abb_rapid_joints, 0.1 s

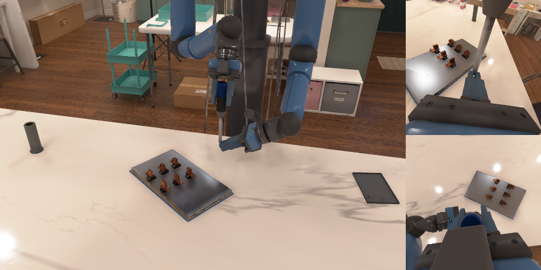R joints -46 -8 129 -22 -97 39, 391 -15 266, 52 1 -85, 0 -100 -1, 35. L joints -4 -5 80 64 -79 78, 380 -3 99, 0 -88 -47, -100 -1 0, 3. Torso joints 785. Camera 1369 166 747, -83 -20 -52, -24 97 0
T_ROB_R: MoveAbsJ [-45.7,-7.8,128.9,-21.9,-97.1,38.6], vmax, fine, tool0;
T_ROB_R: g_MoveTo 35.0;
T_ROB_L: MoveAbsJ [-4.3,-5.2,79.7,63.6,-79.1,78.4], vmax, fine, tool0;
T_ROB_L: g_MoveTo 2.8;
Set_torso [785.1];

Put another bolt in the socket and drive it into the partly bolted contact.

T_ROB_R: MoveAbsJ [-45.6,-8.0,128.7,-21.7,-96.8,38.7], vmax, fine, tool0;
T_ROB_R: g_MoveTo 0.4;
T_ROB_L: MoveAbsJ [-1.7,-2.6,70.1,73.5,-81.5,68.9], vmax, fine, tool0;
T_ROB_L: g_MoveTo 5.4;
